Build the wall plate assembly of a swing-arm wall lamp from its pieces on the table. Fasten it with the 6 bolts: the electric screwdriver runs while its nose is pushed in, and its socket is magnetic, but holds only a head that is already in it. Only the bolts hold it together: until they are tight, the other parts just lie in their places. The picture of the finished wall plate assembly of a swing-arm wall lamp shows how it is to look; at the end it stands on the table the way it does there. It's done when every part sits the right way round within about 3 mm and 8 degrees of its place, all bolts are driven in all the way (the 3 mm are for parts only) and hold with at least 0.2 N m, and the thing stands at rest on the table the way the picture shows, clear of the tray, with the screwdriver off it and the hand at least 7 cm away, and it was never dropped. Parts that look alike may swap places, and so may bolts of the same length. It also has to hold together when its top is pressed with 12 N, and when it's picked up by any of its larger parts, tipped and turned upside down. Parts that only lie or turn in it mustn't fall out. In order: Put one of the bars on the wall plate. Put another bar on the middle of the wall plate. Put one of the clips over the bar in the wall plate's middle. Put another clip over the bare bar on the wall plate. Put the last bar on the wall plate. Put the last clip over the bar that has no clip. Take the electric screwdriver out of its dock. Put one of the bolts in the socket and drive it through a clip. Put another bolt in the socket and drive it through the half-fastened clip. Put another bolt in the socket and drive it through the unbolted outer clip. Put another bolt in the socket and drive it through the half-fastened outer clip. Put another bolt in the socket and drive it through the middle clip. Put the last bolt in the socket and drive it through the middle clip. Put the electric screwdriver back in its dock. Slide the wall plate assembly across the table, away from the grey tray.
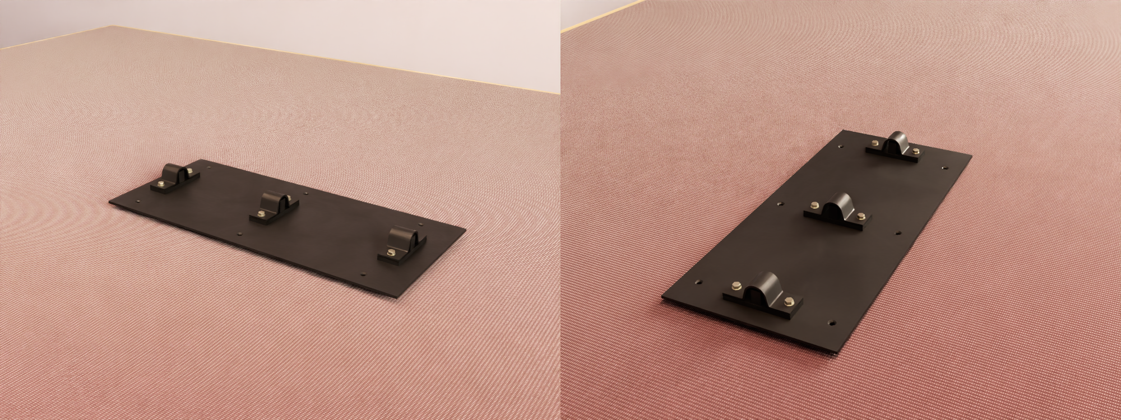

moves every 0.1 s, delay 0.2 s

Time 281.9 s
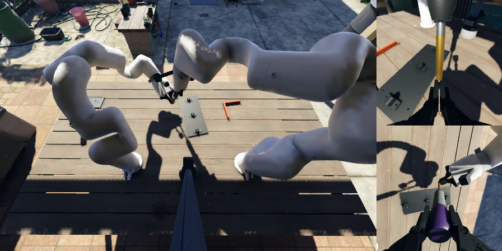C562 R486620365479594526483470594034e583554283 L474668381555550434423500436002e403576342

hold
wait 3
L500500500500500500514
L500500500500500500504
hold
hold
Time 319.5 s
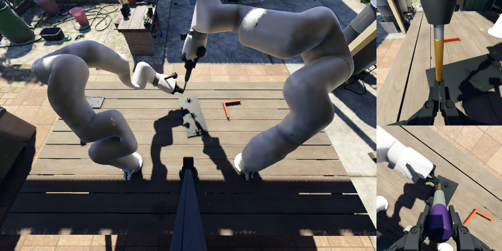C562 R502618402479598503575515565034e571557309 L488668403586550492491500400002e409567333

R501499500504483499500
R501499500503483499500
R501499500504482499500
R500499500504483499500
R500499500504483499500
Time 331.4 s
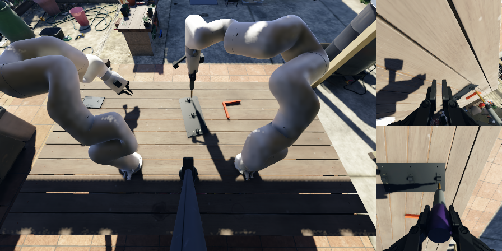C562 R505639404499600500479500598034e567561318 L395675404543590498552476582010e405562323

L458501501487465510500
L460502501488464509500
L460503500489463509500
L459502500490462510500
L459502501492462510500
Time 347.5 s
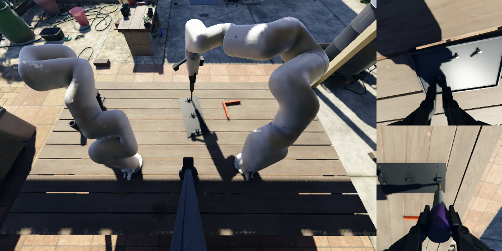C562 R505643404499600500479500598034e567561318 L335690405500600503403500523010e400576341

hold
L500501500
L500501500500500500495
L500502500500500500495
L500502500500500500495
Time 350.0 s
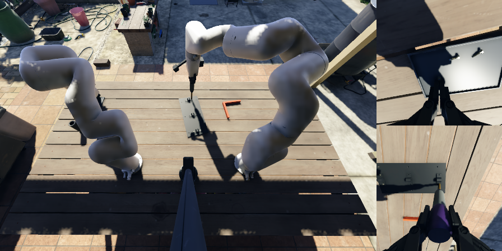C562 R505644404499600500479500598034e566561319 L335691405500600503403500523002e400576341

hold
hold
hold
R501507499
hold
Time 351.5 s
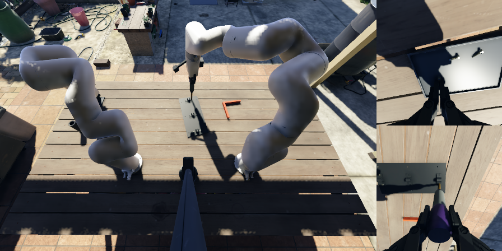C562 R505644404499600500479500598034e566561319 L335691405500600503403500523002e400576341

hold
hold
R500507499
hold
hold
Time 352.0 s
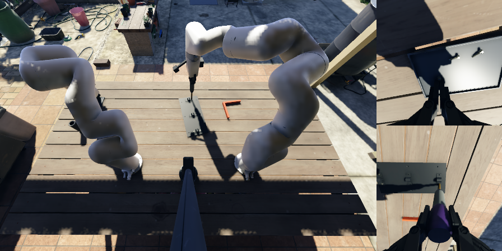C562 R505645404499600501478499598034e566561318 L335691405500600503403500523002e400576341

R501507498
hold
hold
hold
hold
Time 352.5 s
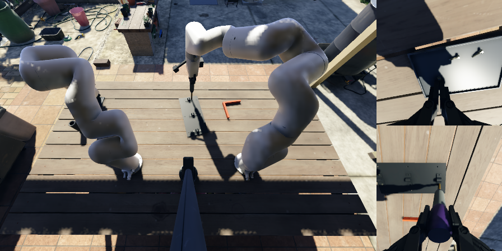C562 R505645404499600500479499598034e566561319 L335691405500600503403500523002e400576341

hold
hold
hold
hold
hold
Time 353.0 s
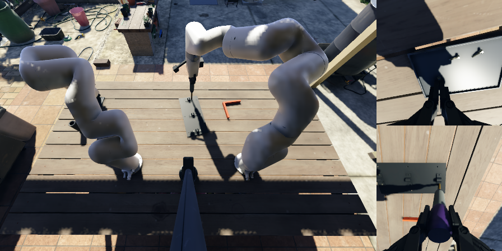C562 R505645404499600500479499598034e566561319 L335691405500600503403500523002e400576341

hold
hold
hold
hold
hold
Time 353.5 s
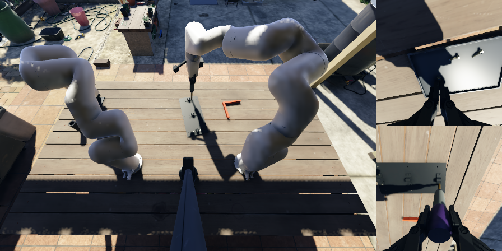C562 R505645404499600500479499598034e566561319 L335691405500600503403500523002e400576341

hold
hold
hold
hold
hold
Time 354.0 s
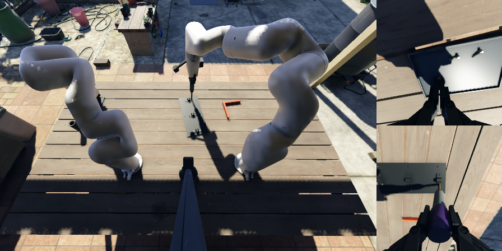C562 R505645404499600500479499598034e566561319 L335691405500600503403500523002e400576341

hold
hold
hold
hold
hold
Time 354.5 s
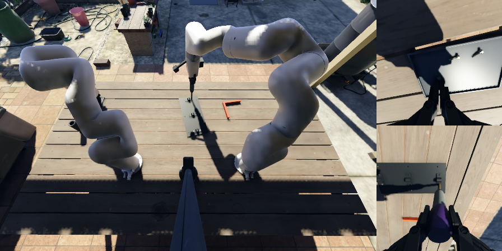C562 R505645404499600500479499598034e566561319 L335691405500600503403500523002e400576341

hold
hold
hold
hold
hold
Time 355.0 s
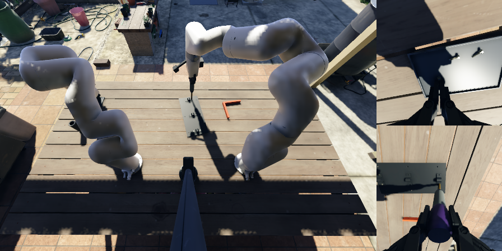C562 R505645404499600500479499598034e566561319 L335691405500600503403500523002e400576341

hold
hold
hold
hold
hold
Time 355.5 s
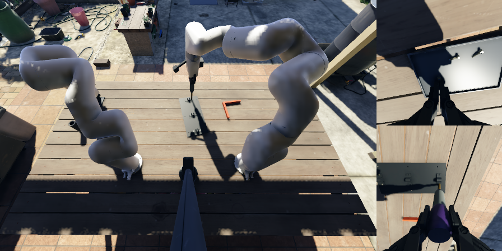C562 R505645404499600500479499598034e566561319 L335691405500600503403500523002e400576341

hold
hold
hold
hold
hold
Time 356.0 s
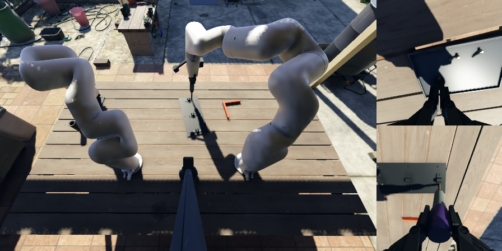C562 R505645404499600500479499598034e566561319 L335691405500600503403500523002e400576341

hold
hold
hold
hold
hold
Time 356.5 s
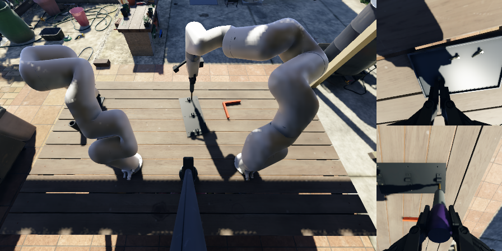C562 R505645404499600500479499598034e566561319 L335691405500600503403500523002e400576341

hold
hold
hold
hold
L500501499
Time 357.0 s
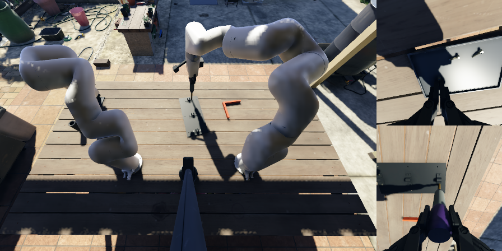C562 R505645404499600500479499598034e566561319 L335691405500600503403500523002e400576341

R501506498 L501499499
R501504498 L501493499
R500502499 L500485500
R500500499 L501478500500502500500
R499498499 L506478498499505499500
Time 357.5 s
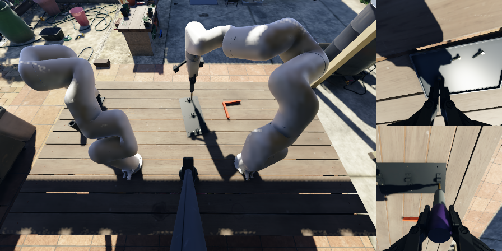C562 R505644404499600501479499598034e567561318 L335689405500600503403500523002e401574339

R500493499 L513481498500513497500
R500487500 L520485498501521495500
R499479500 L528492498503528494500
R499478501499502500500 L534495499504533493500
R499478501499506501500 L537498498505536493500
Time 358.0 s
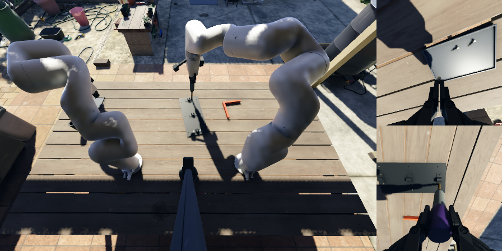C562 R505640404499600500479499598034e567561318 L342679404506600503412504547002e402568332

R497477502500510502500 L537499500507537492500
R496478502499516504500 L537500499509538492500
R494482501498521505500 L536500499510537493500
R495485502497526506500 L537499499511536493500
R493484501496528507500 L539499498512537493500
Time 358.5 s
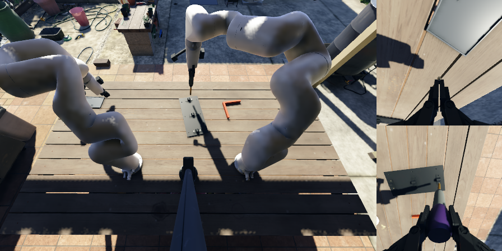C562 R503629405494600499499501600034e567560317 L362678403522597506464502593002e402564326

R494486501496529506500 L538500499514536493500
R494486502495529506500 L539501500515536494500
R493486501494528506500 L538501498516535494500
R494486501493529506500 L538499498517535494500
R493487501492529506500 L536499498519534494500
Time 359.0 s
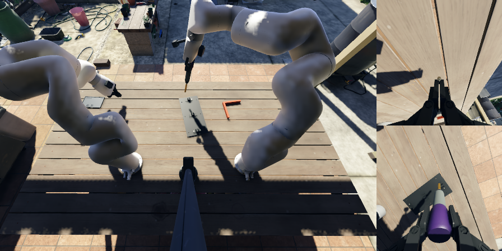C562 R500622405482598497550512586034e568560316 L383679403539592509530478593002e403562322

R494487502492528506500 L537499498520534494500
R494491501493524505500 L535498498521532494500
R494494501493520504500 L539498498522532494500
R493501500495514503500 L538499498523531495500
R494507500497509502500 L538499499524531495500
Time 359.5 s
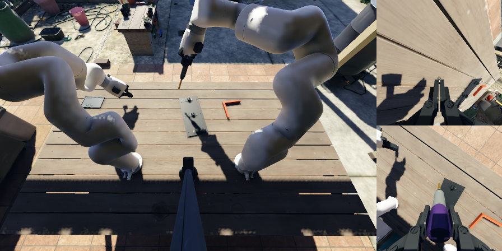C562 R496616406469595496584530545034e568560316 L406678402556582511574444536002e404561319

R495510499498504501500 L537499499525529495500
R497509500 L536498498526528495500
R498506500 L537499497528528496500
R498502500 L537499498529527496500
L538499497529526496500
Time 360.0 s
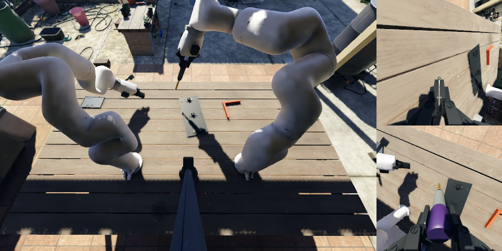C562 R494620406467594495587532536034e568560317 L424677401569572513572437471002e405560319

R500499500 L536499498530524496500
L537498499531523496500
L538498499531522496500
L538497499529520497500
L537497498525516497500
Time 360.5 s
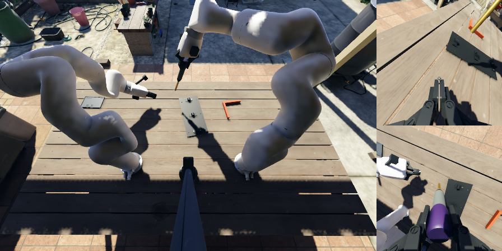C562 R493620406467594495587532537034e568560317 L445676400580558515540467414002e406562322

L533496500518511498500
L530495502511506499500
L526493503505503499500
L525492502
L518494503
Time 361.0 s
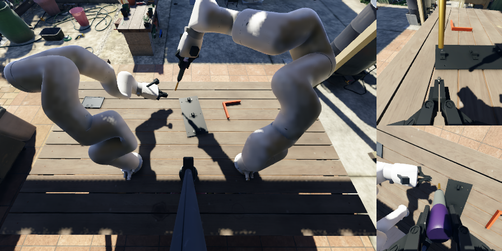C562 R493620406467594495587532537034e568560317 L463674400585550515518499402002e408562324

L515495504
L509497502
L505498501
hold
hold
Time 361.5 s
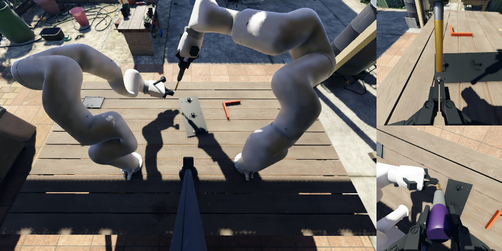C562 R493620406467594495587532537034e568560317 L472671402586550514517500401002e410562324

hold
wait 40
L500499500
L501498500
L503496500
L504495500
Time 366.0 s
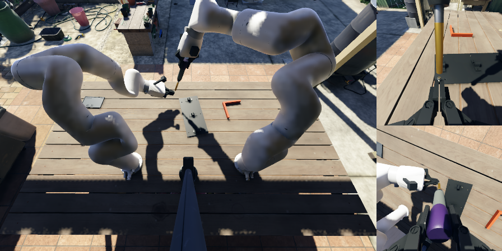C562 R493620406467594495587532537034e568560317 L472671402586550514517500401002e410562324

L503495500
L502496500
hold
hold
hold
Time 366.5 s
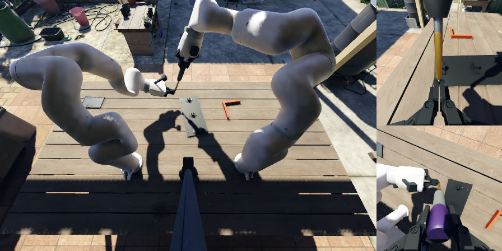C562 R493620406467594495587532537034e568560317 L474669402586550514517499401002e411561322

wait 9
R499499499
R499499499501498501500
R499499499502493501500
R500499500504488501500
R500499500505485502500
R500499500506483502500
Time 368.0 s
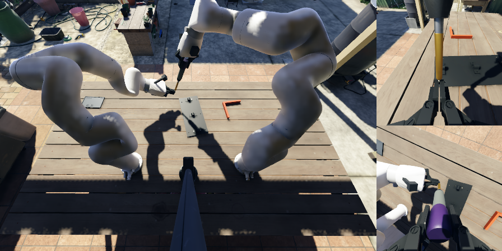C562 R493620406467594495584531544034e568560316 L474669402586550514517500401002e411561322

R500499500506483501500
R500499500506483501500
R501500500505484501500e497500499
R500500500505484501500
R500499500506484501500
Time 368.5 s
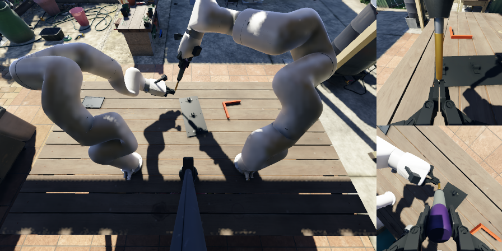C562 R493620406467594495565527571034e568560316 L474669402586550514517500401002e411561322

R500499500506483501500
R500500501506484501500
R500500500506484501500
R500499500506484501500
R500498500506483501500
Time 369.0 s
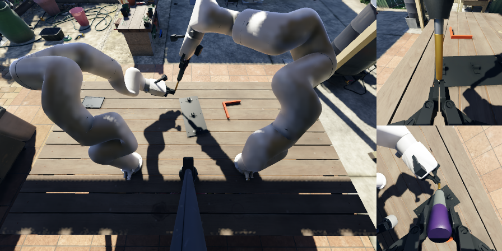C562 R493620406466594495539519590034e568560316 L474669402586550514517500401002e411561322

R500498500506483501500
R500498500506483501500
R500498500506483501500
R501498500506484501500
R501498500506484501500
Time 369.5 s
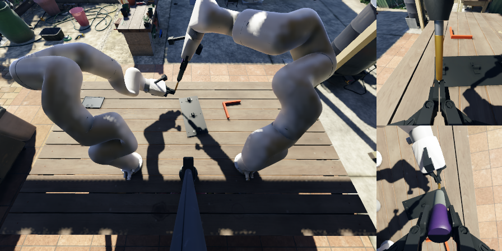C562 R493620405467594494507509599034e568560317 L474669402586549514517500401002e411561322

R500498500505485501500
R500498500504488501500
R500498500503493501500
hold
hold
